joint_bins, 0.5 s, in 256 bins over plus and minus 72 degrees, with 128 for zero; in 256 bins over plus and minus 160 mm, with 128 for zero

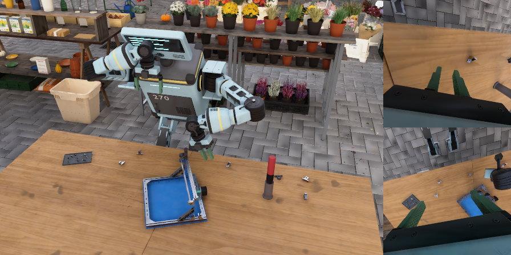R joints 143 11 -66 99 -62 113 -82, 365 -11 382, 0 -1 -100, 0 100 -1, 110. L joints 118 53 -104 128 75 -101 65, 392 297 47, -1 39 -92, 20 90 38, 28. Torso joints 353. Base. Camera 1898 658 1190, -81 -24 -53, -28 96 -2

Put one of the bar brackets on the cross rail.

128 128 128 128 128 128 128 255 133 146 128 117 145 133 82 65 129 128 128 128
